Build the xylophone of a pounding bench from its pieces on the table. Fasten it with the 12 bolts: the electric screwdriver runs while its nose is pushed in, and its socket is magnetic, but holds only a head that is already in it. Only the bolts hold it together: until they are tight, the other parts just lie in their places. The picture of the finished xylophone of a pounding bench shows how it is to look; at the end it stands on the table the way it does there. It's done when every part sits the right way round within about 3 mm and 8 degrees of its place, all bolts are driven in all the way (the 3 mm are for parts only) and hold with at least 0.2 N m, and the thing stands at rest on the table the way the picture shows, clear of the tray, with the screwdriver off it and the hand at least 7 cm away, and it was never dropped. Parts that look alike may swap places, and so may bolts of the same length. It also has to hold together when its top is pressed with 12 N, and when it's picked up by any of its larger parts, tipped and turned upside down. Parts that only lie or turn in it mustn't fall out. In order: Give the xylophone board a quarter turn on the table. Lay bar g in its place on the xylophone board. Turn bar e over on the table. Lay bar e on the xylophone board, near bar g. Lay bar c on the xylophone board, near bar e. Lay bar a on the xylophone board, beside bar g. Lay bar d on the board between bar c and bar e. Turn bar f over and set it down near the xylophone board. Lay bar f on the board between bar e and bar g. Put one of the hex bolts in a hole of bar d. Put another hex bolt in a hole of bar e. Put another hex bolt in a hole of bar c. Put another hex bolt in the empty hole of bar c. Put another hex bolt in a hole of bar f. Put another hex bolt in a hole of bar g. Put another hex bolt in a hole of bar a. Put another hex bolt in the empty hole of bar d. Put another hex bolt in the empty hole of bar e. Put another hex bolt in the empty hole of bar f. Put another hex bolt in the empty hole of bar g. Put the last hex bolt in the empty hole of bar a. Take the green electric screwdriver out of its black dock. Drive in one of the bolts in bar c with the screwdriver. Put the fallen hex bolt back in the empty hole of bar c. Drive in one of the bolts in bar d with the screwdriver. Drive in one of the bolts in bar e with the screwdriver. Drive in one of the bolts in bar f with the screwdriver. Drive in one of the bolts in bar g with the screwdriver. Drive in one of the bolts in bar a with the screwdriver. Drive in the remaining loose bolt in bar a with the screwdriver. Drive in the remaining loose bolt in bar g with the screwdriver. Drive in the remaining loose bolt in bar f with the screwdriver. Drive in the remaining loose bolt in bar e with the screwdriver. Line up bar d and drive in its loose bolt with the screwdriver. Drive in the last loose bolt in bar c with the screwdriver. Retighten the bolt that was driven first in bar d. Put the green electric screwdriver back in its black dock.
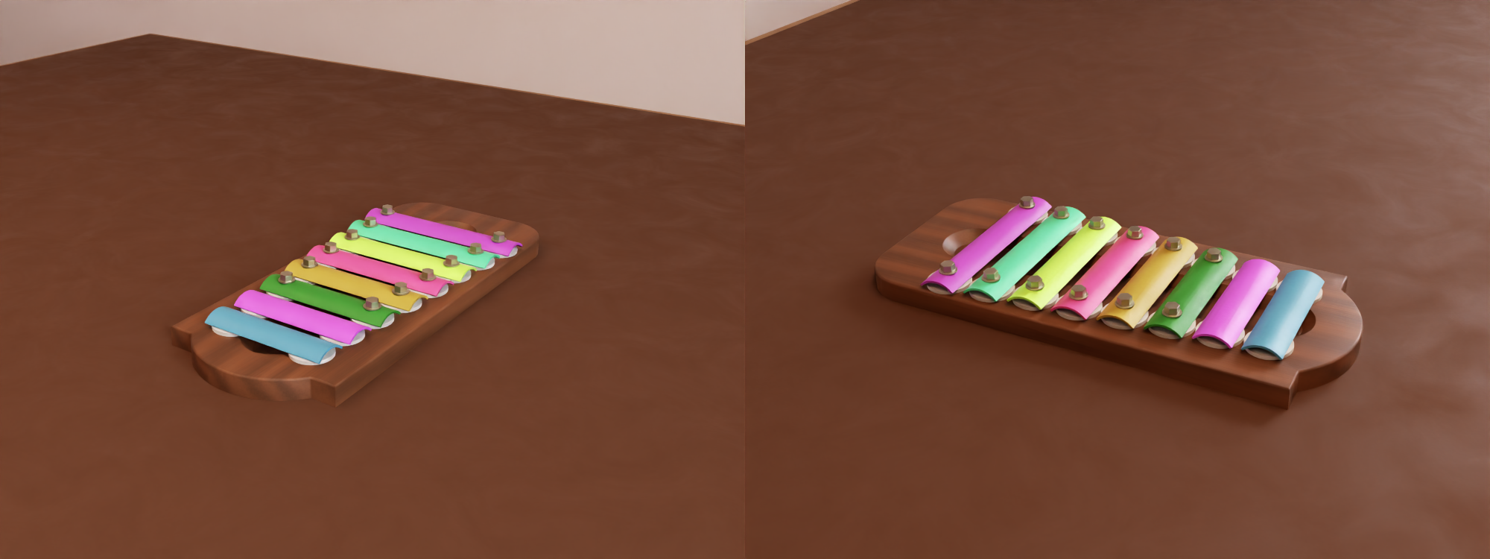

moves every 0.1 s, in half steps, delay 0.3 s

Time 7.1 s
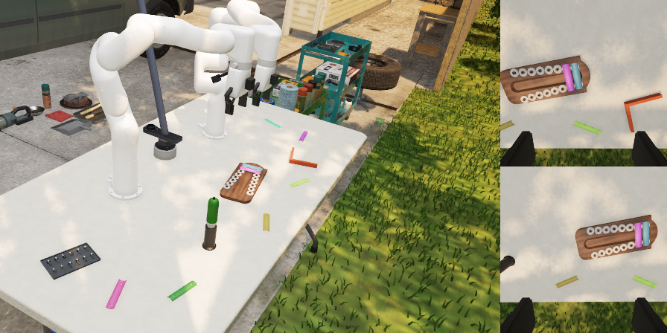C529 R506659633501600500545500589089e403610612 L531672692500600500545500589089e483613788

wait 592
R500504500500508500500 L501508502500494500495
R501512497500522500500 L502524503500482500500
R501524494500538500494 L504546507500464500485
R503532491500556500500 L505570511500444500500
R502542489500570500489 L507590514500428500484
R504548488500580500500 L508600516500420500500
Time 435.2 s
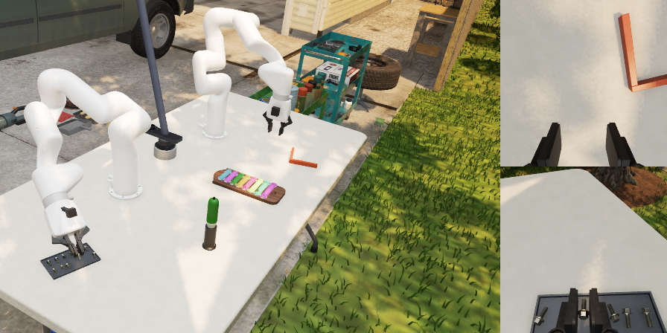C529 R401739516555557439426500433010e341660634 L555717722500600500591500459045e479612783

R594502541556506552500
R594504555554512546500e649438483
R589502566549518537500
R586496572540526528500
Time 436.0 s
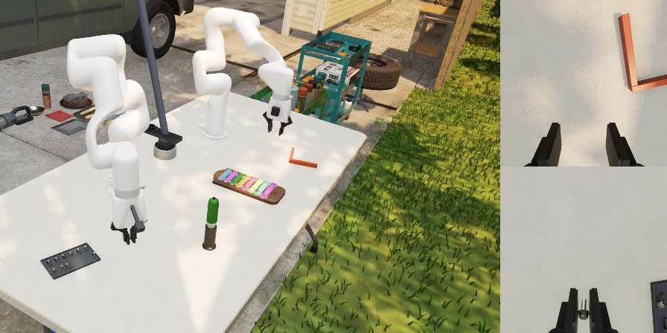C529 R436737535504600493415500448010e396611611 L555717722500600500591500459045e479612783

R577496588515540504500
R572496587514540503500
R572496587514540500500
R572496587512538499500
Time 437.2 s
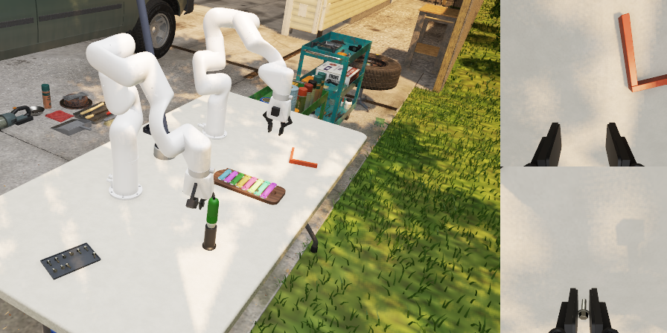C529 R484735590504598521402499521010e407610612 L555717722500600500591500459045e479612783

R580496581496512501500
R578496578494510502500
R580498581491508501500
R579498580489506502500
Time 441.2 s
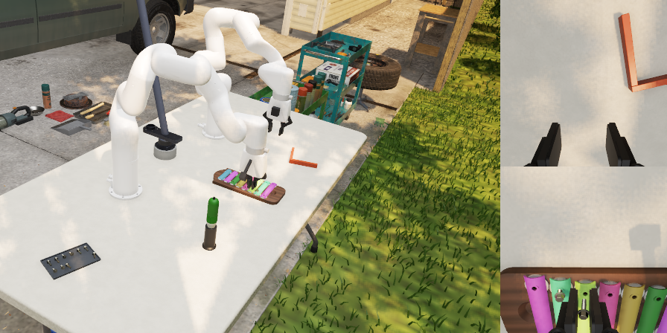C529 R531738636504600507409501542010e442618627 L555717722500600500591500459045e479612783

R500504500
hold
R500502500
R501502502
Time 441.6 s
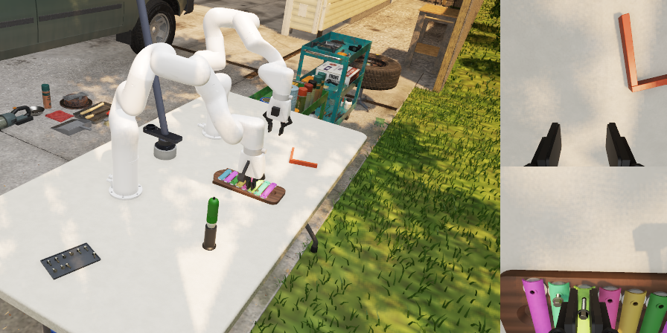C529 R530740635507600505409504542010e442617627 L555717722500600500591500459045e479612783

hold
hold
R501500502
hold
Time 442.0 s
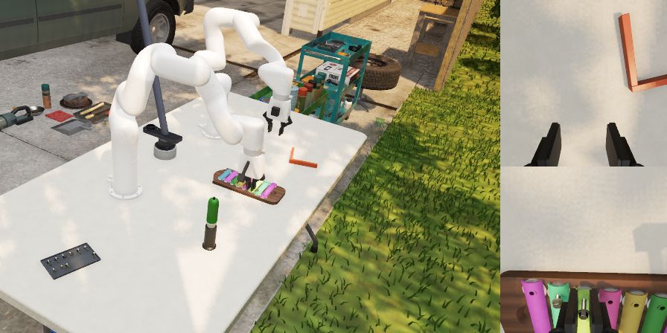C529 R530740635507600505409505542010e442618627 L555717722500600500591500459045e479612783

hold
R500502500
R499502498502500499500
R499504498503500498500
R499502498506500498500
R499504498508500497500
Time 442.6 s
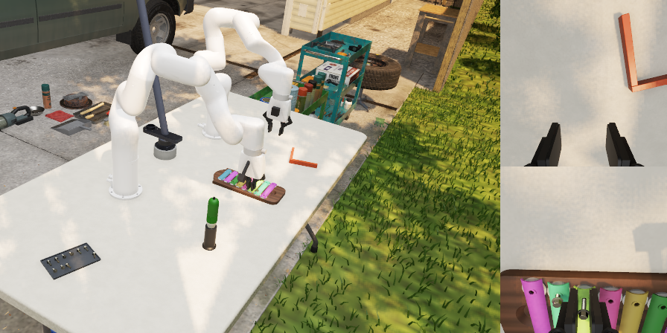C529 R530740636508600505409505542010e442618627 L555717722500600500591500459045e479612783

R499504498511500495500
R499506498511500495500
R499504496509500496500
R499504498505500497500
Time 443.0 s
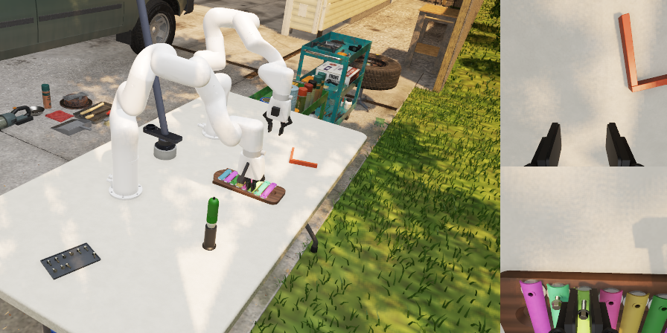C529 R530741635509599509409504542010e442618626 L555717722500600500591500459045e479612783

hold
R499502503
hold
hold
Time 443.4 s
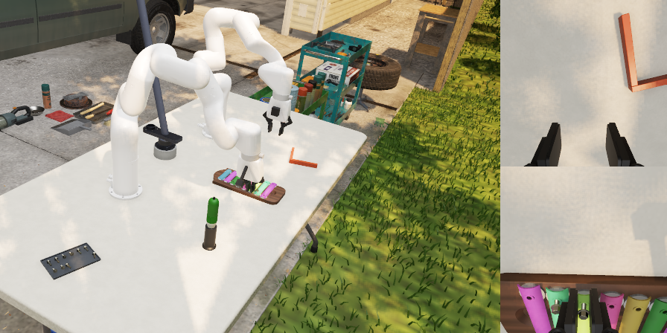C529 R530742635512598515409504542010e442618625 L555717722500600500591500459045e479612783

hold
hold
R500500500500500500514
R500500500500500500504
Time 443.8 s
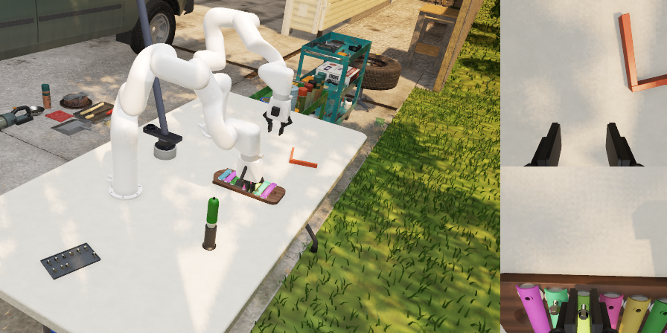C529 R530742635512598515409505542010e442618625 L555717722500600500591500459045e479612783

hold
R500492500
R500482500
R502476499
R499478498
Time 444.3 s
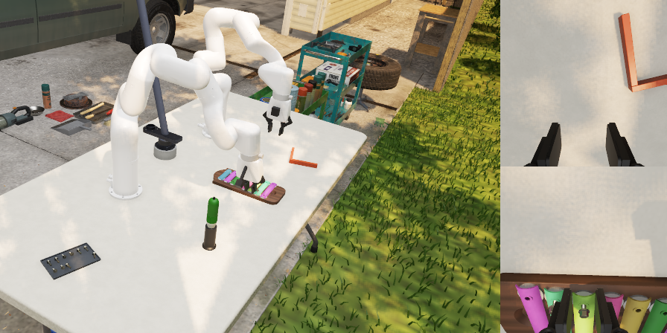C529 R530742635512598515409505542019e442618625 L555717722500600500591500459045e479612783

R500484500
hold
hold
hold
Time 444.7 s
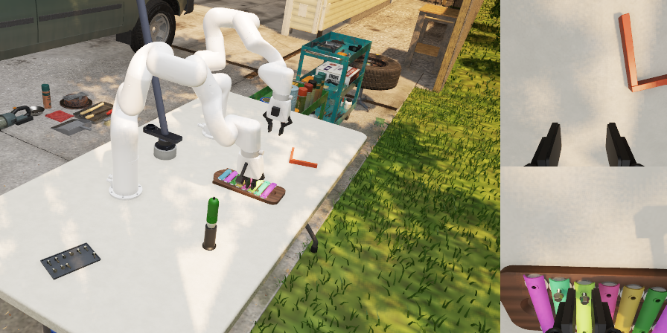C529 R530738635513598515409505542015e440616624 L555717722500600500591500459045e479612783

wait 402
R499500498
R493500490500498500500
R483500475498492501500
R466498453497486502500
R453498433494480502500
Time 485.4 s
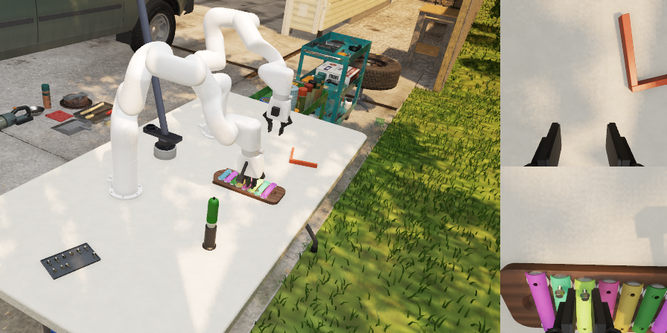C529 R530737635512598515409505542015e439616624 L555717722500600500591500459045e479612783

R441498419493476500500
R436500415493474500500
R433498410491476501500
R433500413491478501500
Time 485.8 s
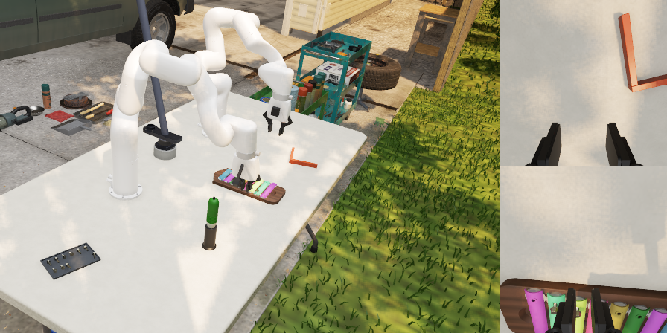C529 R523737626510599514406505533015e435614621 L555717722500600500591500459045e479612783

R431500411490480499500
R431500414490482499500
R428500416488484501500
R430500419488486501500
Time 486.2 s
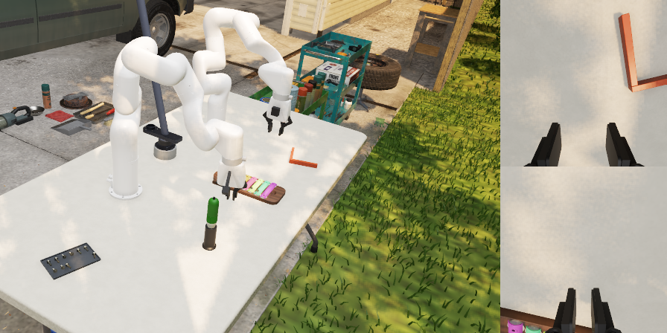C529 R509737607508599509401507516015e425611617 L555717722500600500591500459045e479612783

R427502419487490499500
R424500414487492499500
R423502419487492499500
R424498418486496497500
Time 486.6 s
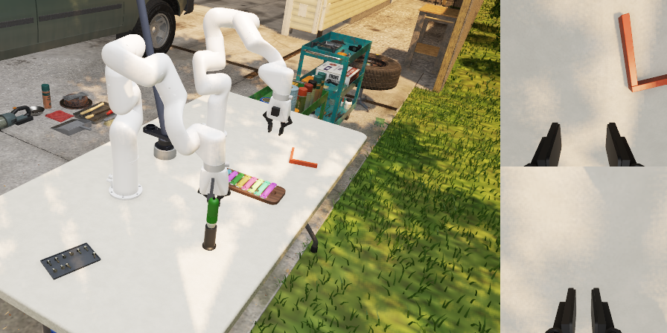C529 R494737590508600502400508503015e414610614 L555717722500600500591500459045e479612783

R424500421486496497500
R421500418483498497500
R423502424484496498500
R419502422484498498500e478504507
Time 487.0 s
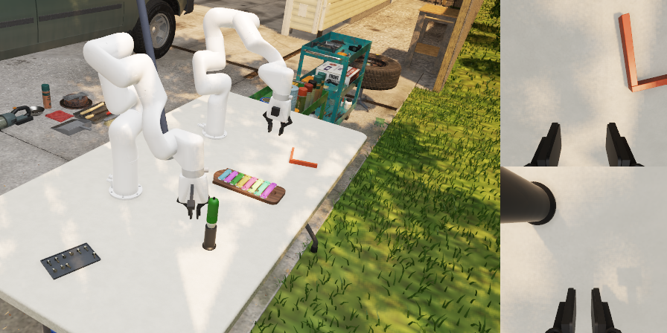C529 R478737573510599494400509497015e404610614 L555717722500600500591500459045e479612783

R419498422483496497500
R418498423481496496500
R417498425475496495500
R414498428471496493500
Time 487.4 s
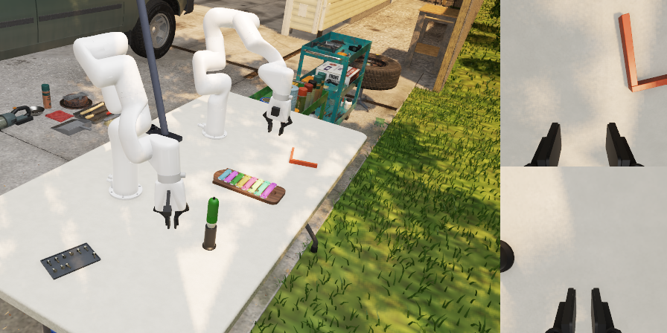C529 R462737555512598483401511493015e397611616 L555717722500600500591500459045e479612783

R431496447474494493500
R453498469482496495500e562496481
R472502483488496496500
R476502485488496496500
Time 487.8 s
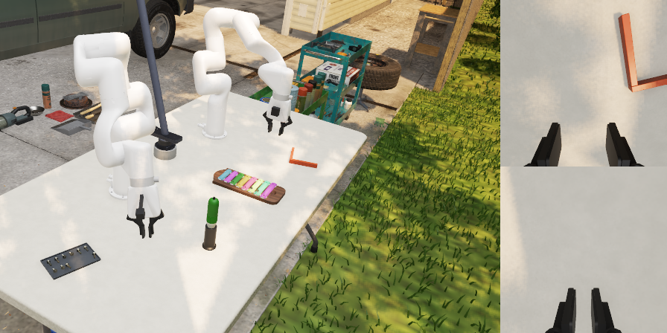C529 R444736540517593467402513488015e399610617 L555717722500600500591500459045e479612783

R469500482486498497500
R468500485486498497500
R468496481482498495500
R446498476469492489500e475518408
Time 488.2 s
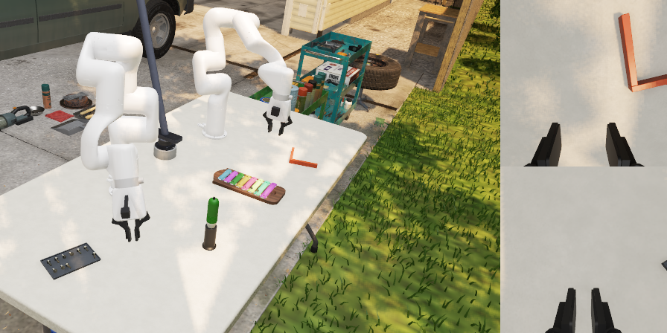C529 R436736534521588457403515483015e408610613 L555717722500600500591500459045e479612783

R415496463450488485500
R405496465441486484500e388586320
R407500473444486484500e366612349 L500500500
R433510482458490487500
